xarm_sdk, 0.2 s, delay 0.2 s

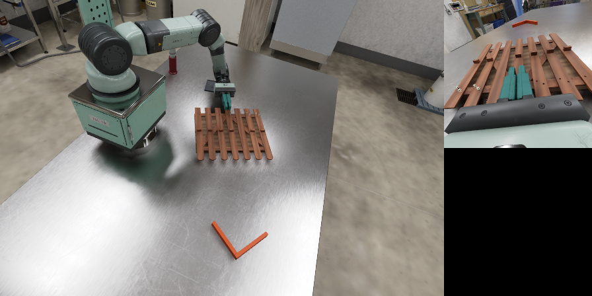R 310 295 56, 51 -84 -20, -85 -52 1, 6. Camera 527 -560 773, -16 64 -75, 92 37 12
arm.set_servo_cartesian([310.0, 295.3, 56.4, 178.2, -78.5, -56.9])
arm.set_gripper_position(53)

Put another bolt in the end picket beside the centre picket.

arm.set_servo_cartesian([310.3, 295.1, 48.4, 179.6, -78.3, -57.9])
arm.set_gripper_position(1)
